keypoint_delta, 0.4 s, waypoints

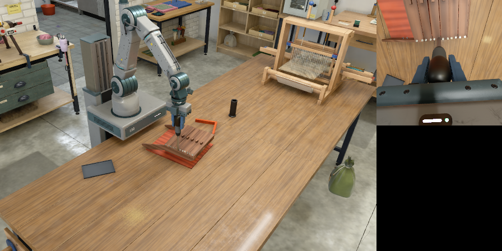R -10 879 1323, 0 100 -3, 86 -2 -51, 34. Base. Camera 1863, 2 55 83, 100 -4 0

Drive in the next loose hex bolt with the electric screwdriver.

R501499501507500493490500503 B500500500
